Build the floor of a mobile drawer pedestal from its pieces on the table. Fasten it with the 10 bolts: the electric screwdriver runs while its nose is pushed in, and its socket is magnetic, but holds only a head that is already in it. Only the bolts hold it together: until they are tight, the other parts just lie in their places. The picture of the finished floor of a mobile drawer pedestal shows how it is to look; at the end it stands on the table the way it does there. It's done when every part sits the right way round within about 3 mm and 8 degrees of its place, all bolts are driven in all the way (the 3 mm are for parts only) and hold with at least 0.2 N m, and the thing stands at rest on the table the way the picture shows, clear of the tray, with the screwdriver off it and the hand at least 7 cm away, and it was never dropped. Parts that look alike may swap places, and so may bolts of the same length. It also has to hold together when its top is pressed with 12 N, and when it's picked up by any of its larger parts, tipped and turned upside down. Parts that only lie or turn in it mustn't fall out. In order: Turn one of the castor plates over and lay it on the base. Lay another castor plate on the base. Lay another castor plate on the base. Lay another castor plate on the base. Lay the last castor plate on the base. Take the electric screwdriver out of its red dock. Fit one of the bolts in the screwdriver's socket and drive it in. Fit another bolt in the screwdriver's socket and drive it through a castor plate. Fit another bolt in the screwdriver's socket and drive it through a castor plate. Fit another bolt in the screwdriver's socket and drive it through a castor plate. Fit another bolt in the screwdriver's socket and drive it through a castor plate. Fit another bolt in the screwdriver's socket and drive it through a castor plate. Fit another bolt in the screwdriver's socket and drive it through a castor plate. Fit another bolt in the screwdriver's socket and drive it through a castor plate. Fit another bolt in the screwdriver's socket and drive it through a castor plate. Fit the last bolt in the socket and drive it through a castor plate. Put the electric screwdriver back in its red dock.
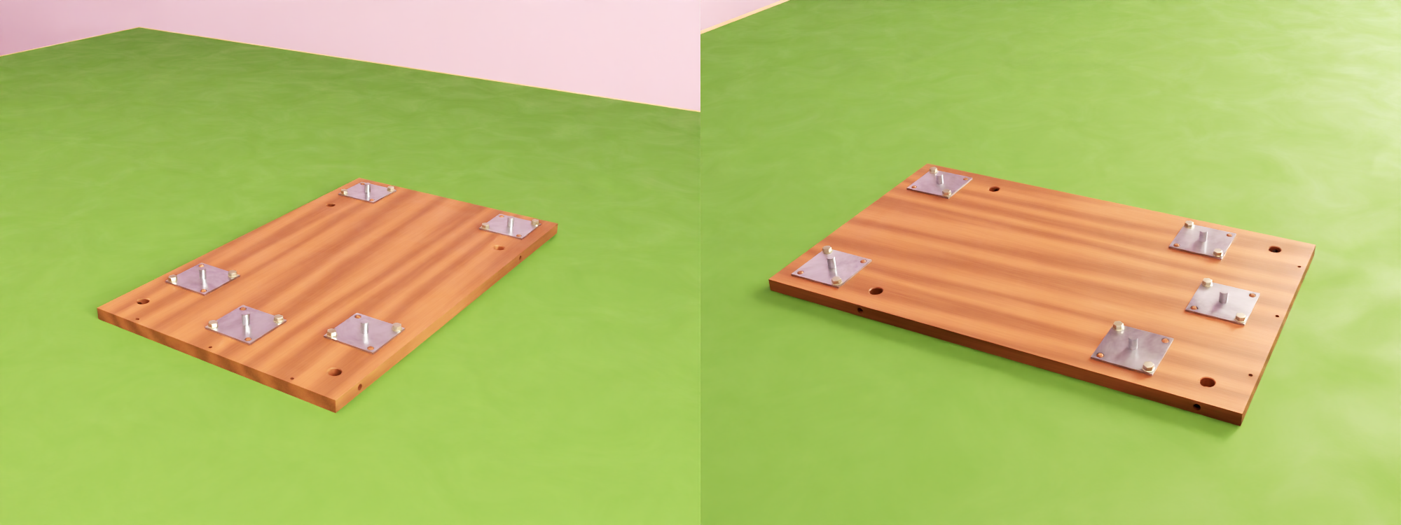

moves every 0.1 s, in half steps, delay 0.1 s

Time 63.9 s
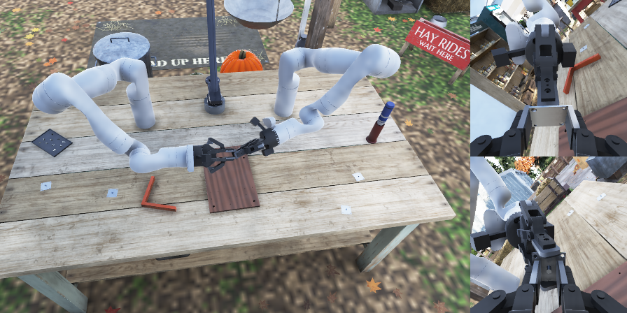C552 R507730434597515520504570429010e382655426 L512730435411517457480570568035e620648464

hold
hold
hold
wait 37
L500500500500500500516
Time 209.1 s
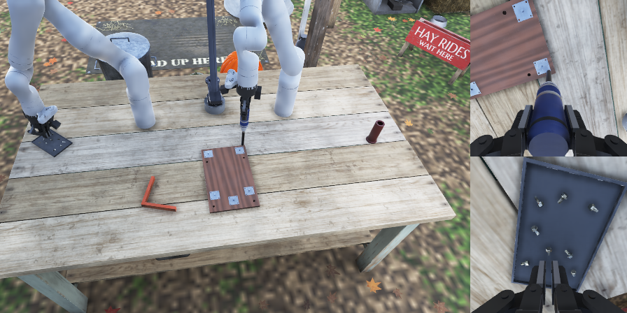C552 R308764486488599504465500406006e357616483 L520720477501600500516500599034e522609550

hold
hold
hold
hold
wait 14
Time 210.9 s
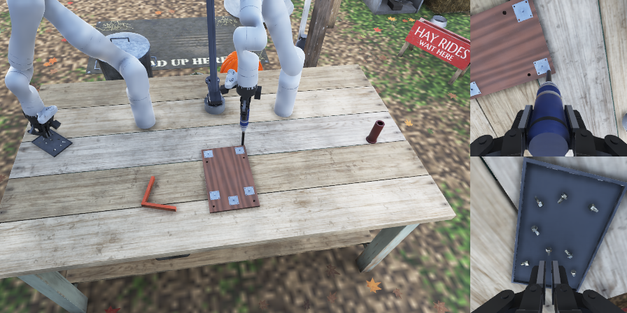C552 R308764486488599504465500406006e357616483 L520720477501600500516500599034e522609550

hold
R500502500 L500500500
R500506500 L500502500
R500510500 L500504500
R500510500 L500506500
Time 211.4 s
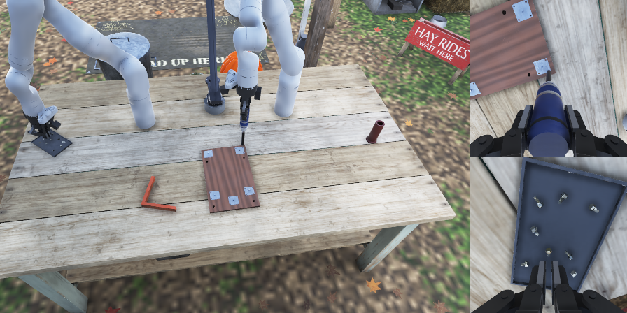C552 R308765486488599505465500406006e356616482 L520720477501600500516500599034e522609550

R500510500 L501506502
R500510500 L501506502
R500508500 L500506500
R500506500
